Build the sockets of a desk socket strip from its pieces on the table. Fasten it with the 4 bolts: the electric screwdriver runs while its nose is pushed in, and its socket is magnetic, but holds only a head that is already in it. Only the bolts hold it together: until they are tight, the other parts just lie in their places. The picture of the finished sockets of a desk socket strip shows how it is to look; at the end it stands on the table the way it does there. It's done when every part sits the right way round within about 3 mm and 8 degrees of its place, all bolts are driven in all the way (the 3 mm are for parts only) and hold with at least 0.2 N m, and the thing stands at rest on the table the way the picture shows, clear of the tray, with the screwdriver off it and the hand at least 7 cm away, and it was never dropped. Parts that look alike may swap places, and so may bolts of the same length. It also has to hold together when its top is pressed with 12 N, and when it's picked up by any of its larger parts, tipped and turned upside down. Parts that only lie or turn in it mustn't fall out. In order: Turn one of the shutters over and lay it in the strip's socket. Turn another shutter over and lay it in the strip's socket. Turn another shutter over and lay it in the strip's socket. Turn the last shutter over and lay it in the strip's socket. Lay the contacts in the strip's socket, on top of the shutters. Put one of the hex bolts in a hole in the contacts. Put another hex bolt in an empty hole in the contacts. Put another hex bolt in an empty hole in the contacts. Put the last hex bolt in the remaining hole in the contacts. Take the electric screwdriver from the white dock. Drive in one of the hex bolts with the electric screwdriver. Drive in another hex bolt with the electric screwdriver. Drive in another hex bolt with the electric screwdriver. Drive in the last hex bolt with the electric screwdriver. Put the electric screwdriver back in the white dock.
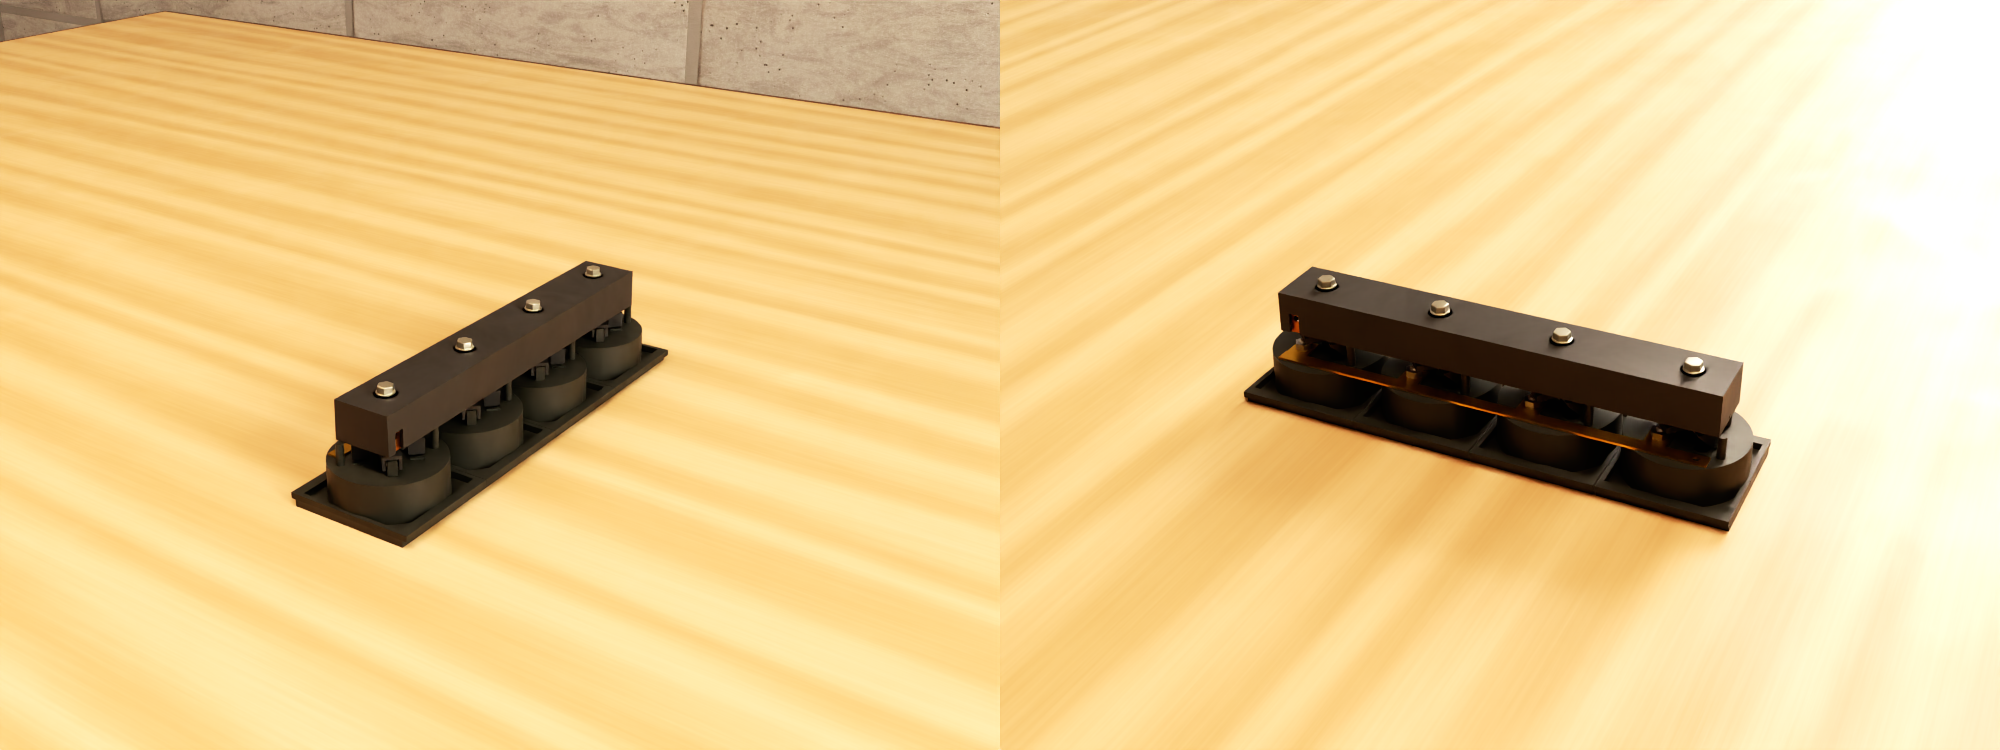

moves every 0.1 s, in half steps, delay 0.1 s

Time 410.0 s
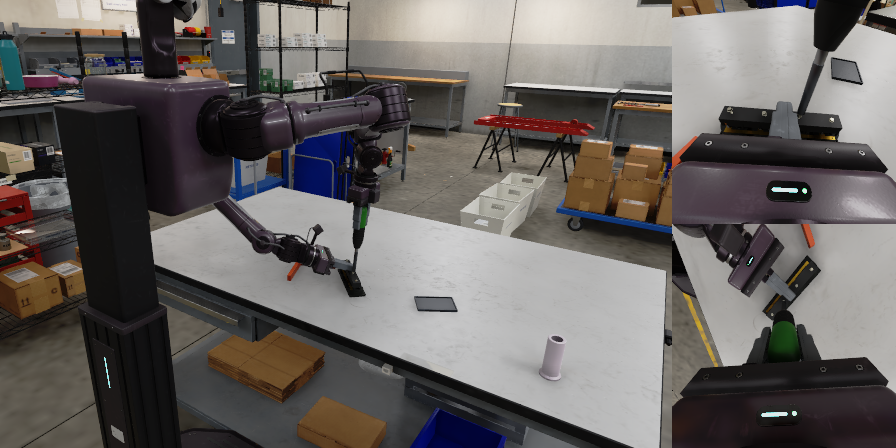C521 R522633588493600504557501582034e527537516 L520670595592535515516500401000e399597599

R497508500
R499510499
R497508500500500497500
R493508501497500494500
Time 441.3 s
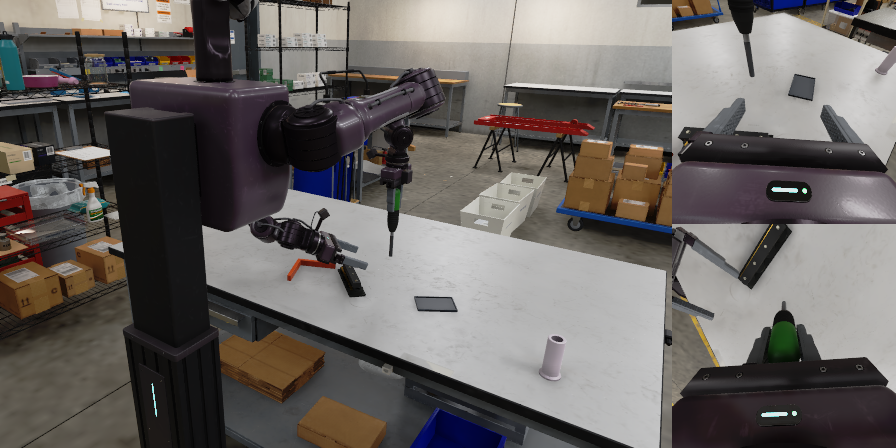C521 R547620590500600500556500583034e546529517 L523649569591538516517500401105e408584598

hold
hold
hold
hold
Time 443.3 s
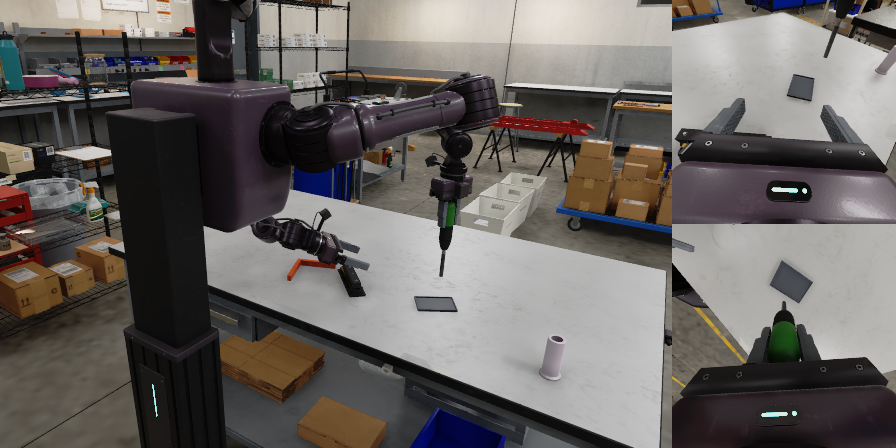C521 R581616546500600500585500552034e563530474 L524649568591538516517500401105e409584598

R556486416500524500500
R556486416499524499500
R556486416499522499500
R557486417500522500500
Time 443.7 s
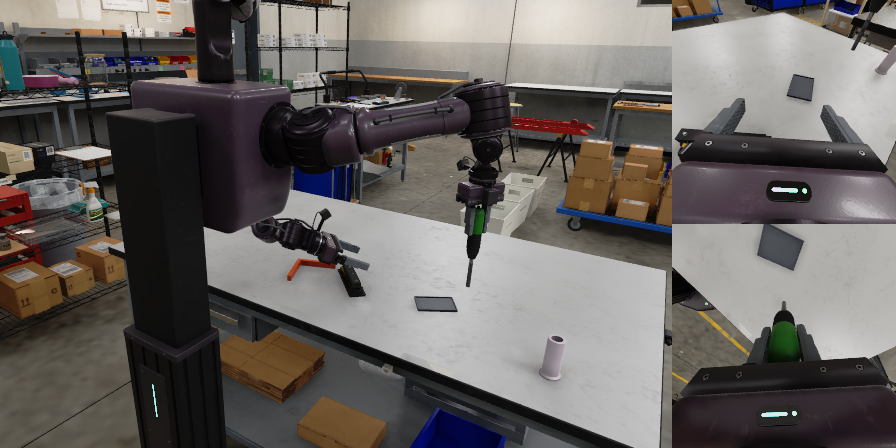C521 R594614527500600500593500536034e562532460 L524649568591538516517500401105e408584598

R559486419500522500500
R559490416499522499500e496502472
R556490416499522499500e494494479
R554490417500524500500
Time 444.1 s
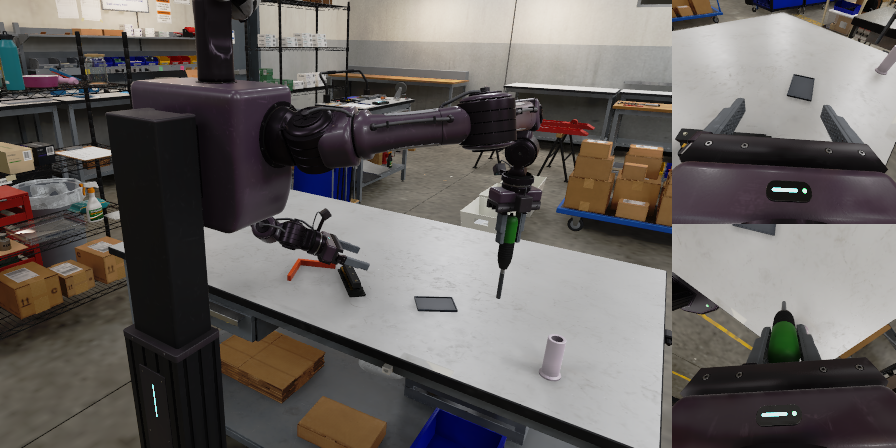C521 R606613511500600500598500522034e561533453 L524649568591538516517500401105e408583598

R554488420500524500500e498494491
R556486422499522499500
R554490426499520499500
R544500432499518499500
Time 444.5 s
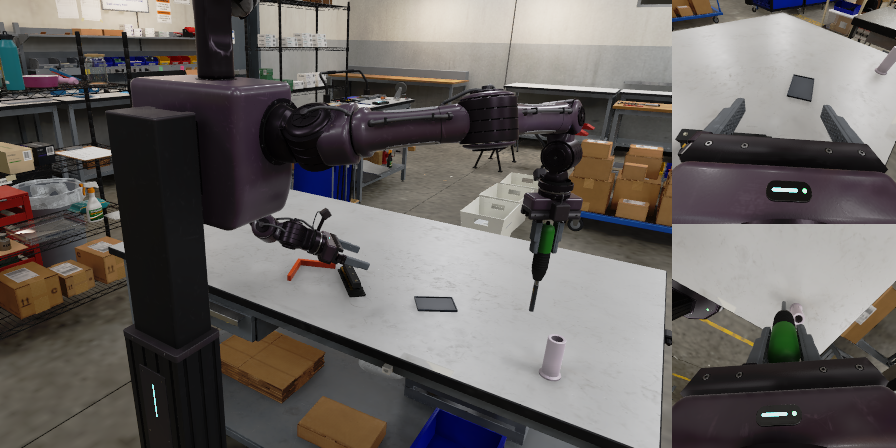C521 R619611493500600501600500504034e560532450 L524649568591538516517500401105e409583598

R533508450500514497500
R520516468499510499500
R508518482
R499514493500502500500
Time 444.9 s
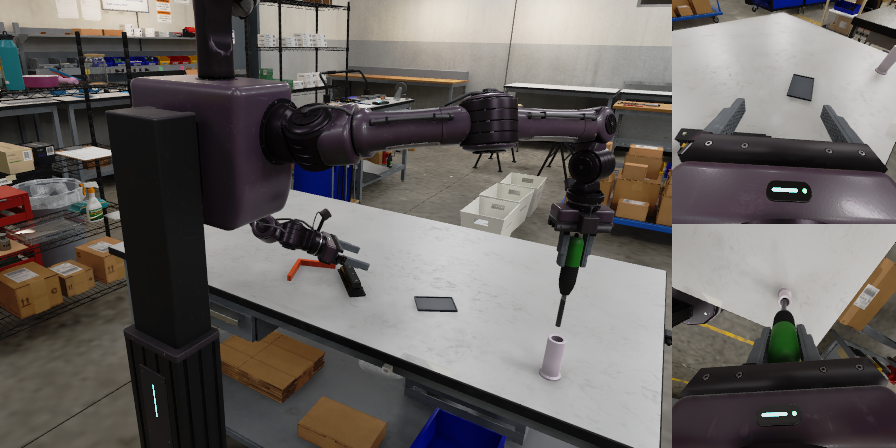C521 R628615481500600500600500493034e561534451 L524649568591538516517500401105e409583598

R496508498
hold
R496496498
hold
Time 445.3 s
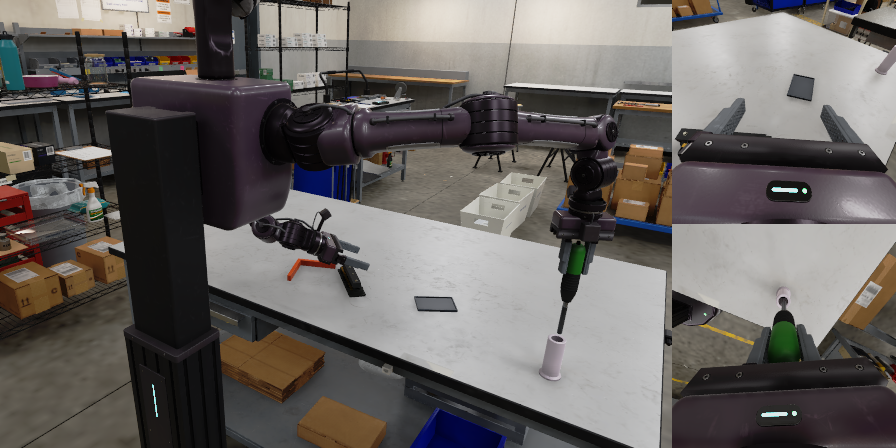C521 R628617481500600500600500492034e561535451 L524649568591538516517500401105e409583598

hold
hold
hold
R494500500
R494506500
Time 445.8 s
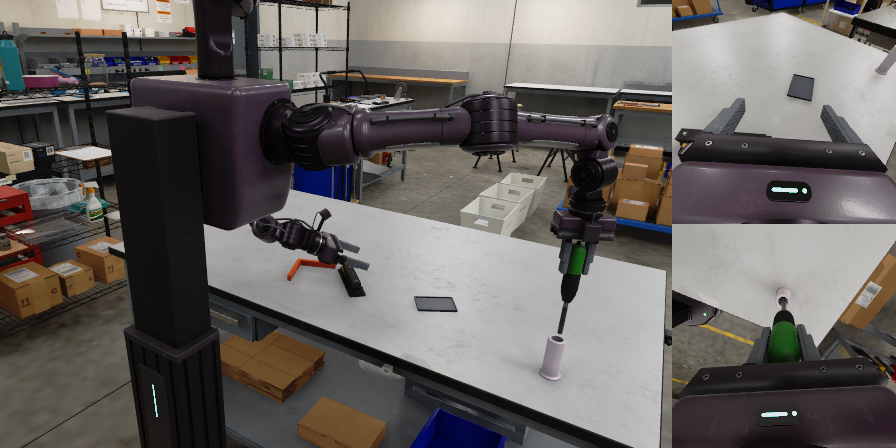C521 R629617481500600500600500492034e561535452 L524649568591538516517500401105e409583598

R493518498
R493532498501500499500
R493546498
R493556498
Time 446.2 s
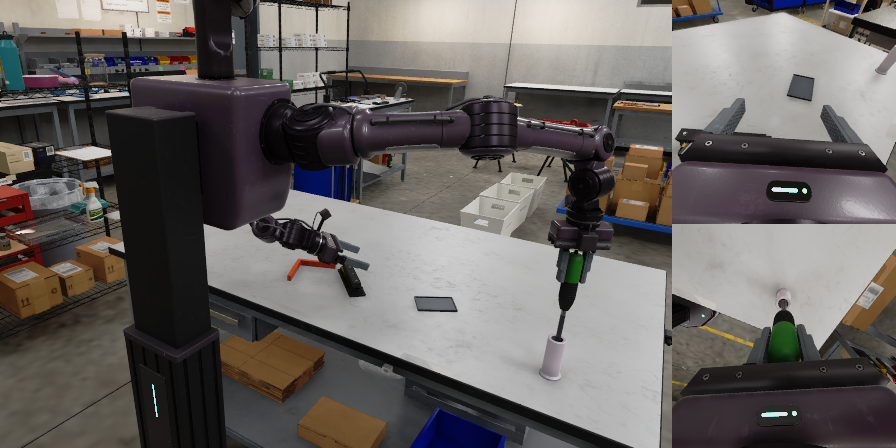C521 R628625481500600501600500492034e562537451 L524649568591538516517500401105e409583598

R494556500e506528516
R497550500
R496538498
R496522501
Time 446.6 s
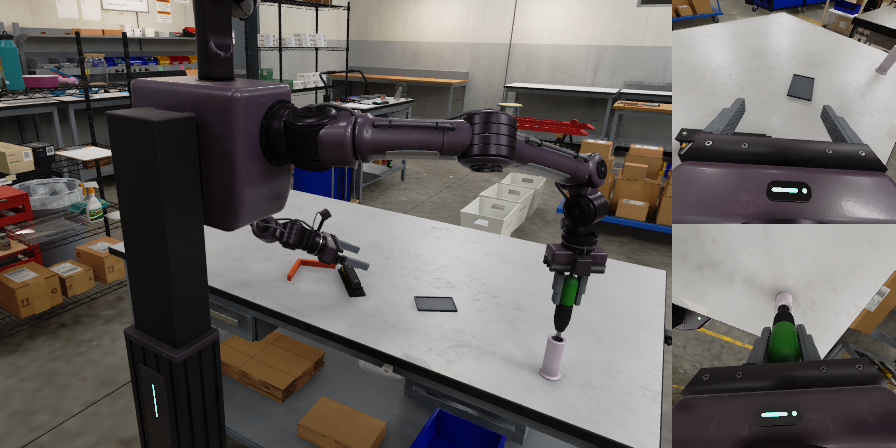C521 R628637481500600501600500492034e562541453 L524649568591538516517500401105e409583598

R494508500
hold
R496496498
hold
hold
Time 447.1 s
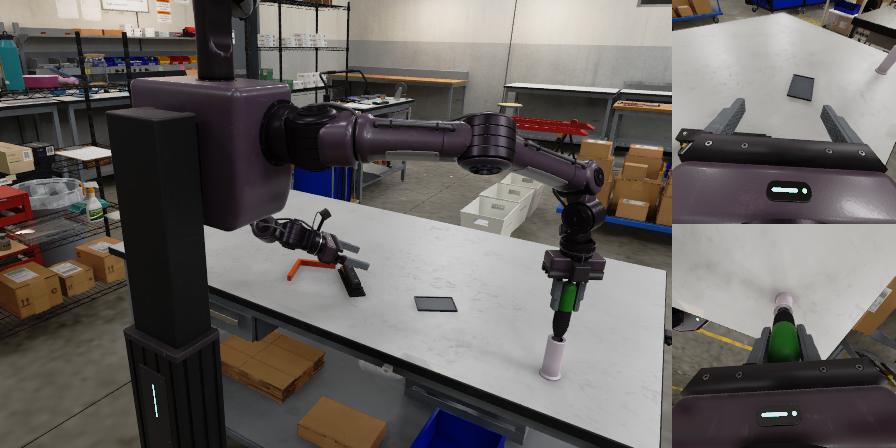C521 R628639481500600501600500492034e563543454 L524649568591538516517500401105e408583598

R496496498
R496502498499498499500
R496506498
R494506497500500500500
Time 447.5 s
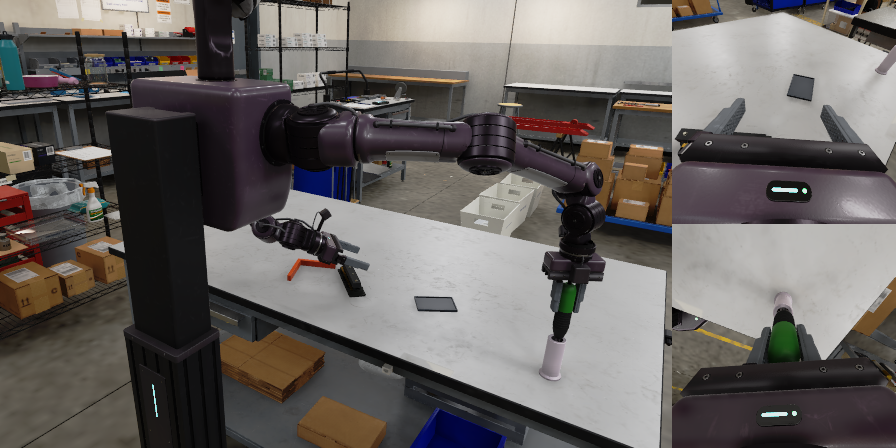C521 R628641481501600500600499493034e563543454 L524649568591538516517500401105e409583598

R496504498e502514511
R496504498
R493506498
R494504500
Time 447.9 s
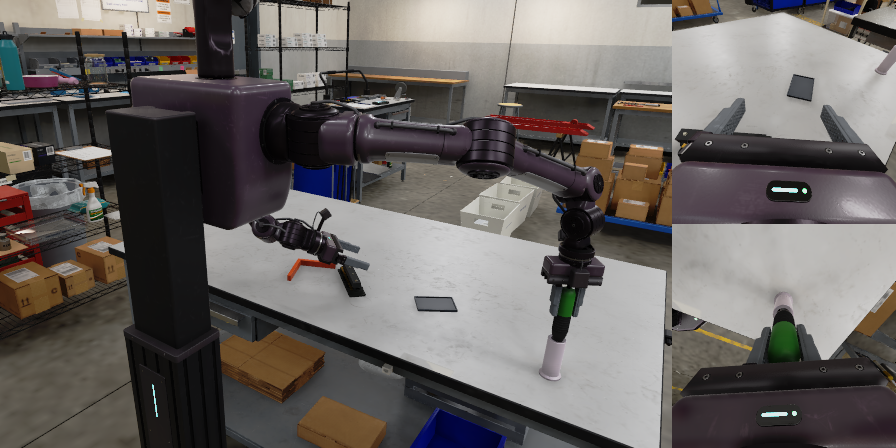C521 R628643481500600500600500493034e563545454 L524649568591538516517500401105e409583598

R496502498
R496500496
hold
hold
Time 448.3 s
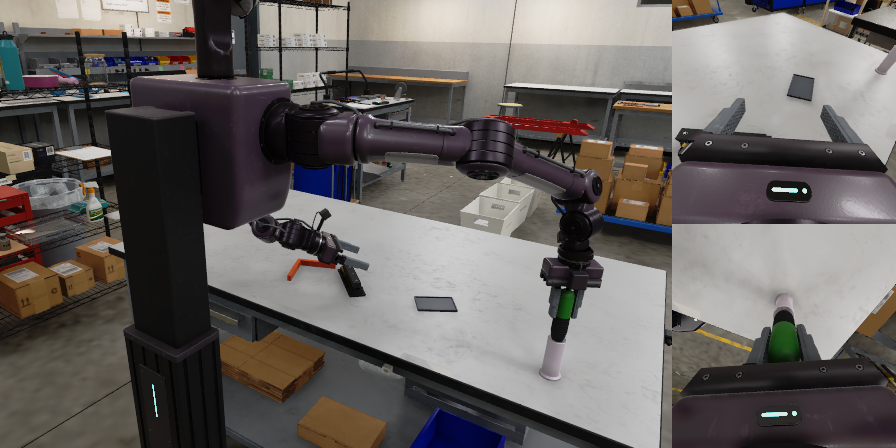C521 R628644481500600501600500493034e563545454 L524649568591538516517500401105e409583598

hold
hold
hold
R497500497497500500526
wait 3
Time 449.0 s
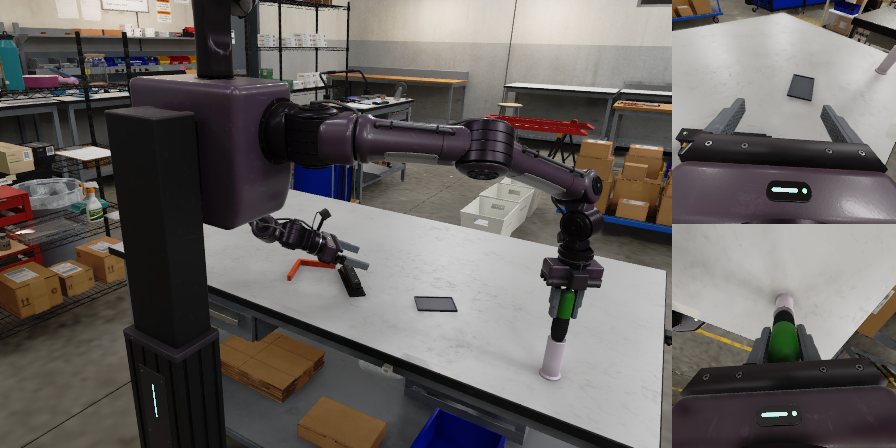C521 R628644481500600501600500493034e563545455 L524649568591538516517500401105e409583598

hold
hold
hold
hold
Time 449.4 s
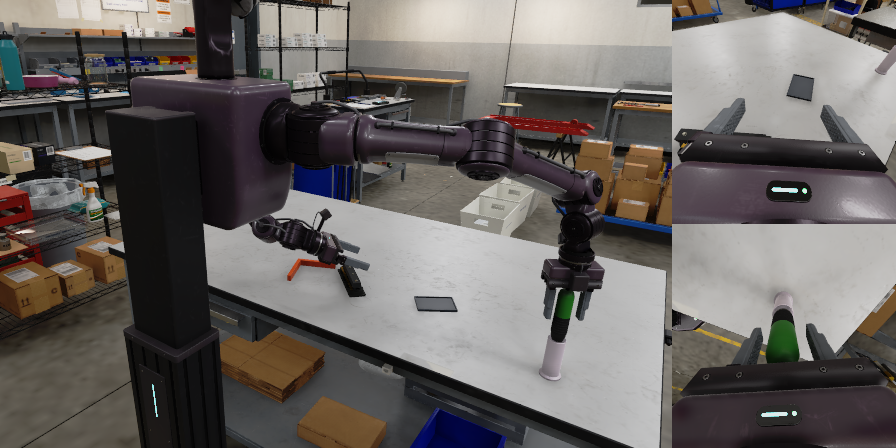C521 R628644480500600500600500493060e563545455 L524649568591538516517500401105e409583598

R494492500
R494486500
R497472500
R497456500
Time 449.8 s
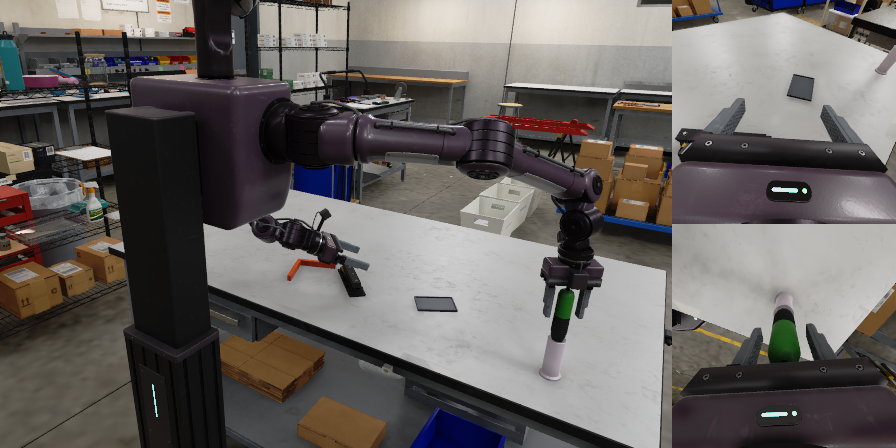C521 R628642481500600500600500493060e563544454 L524649568591538516517500401105e409583598

R494442500
R496432498
R496428498
R496434498
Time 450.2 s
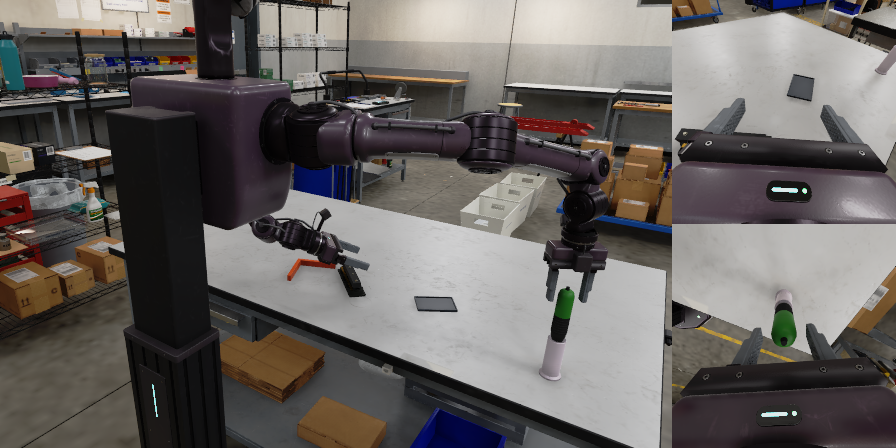C521 R628631481501600500600500493060e562542451 L524649568591538516517500401105e409583598

R496448498
R497464500
R497478500
hold
